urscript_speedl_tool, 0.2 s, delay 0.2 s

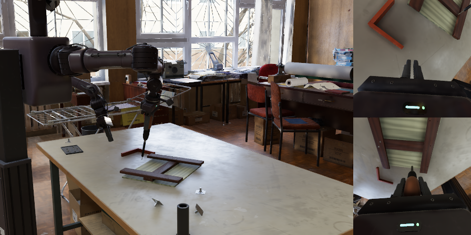R -133 409 1730, -18 96 21, -30 15 -94, 35. L -357 551 2015, 35 87 -34, -16 -31 -94, 7. Base. Camera 651, 0 21 98, 100 0 0

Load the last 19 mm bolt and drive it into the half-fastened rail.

speedl(in_tool([0.083, 0.085, 0.019, -0.09, 0.44, 0.81]), a=5) # right
rq_move(255) # right
speedl(in_tool([-0.154, -0.170, -0.046, 0.39, -0.10, -1.80]), a=5) # left
rq_move(235) # left
set_base([0.000, 0.000, 0.00])
